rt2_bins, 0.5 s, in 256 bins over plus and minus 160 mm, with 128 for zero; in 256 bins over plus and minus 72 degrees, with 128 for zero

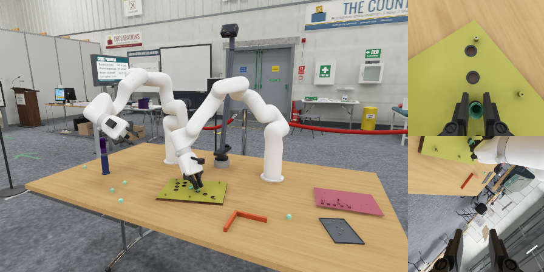R 548 -221 287, -2 91 -40, -64 30 71, 34. L 409 44 55, 19 53 -82, 94 -34 0, 18. Camera 1371 569 547, -87 -44 -23, -45 89 -1

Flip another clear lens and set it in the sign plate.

0 128 128 128 128 128 128 158 128 128 123 128 128 128 228
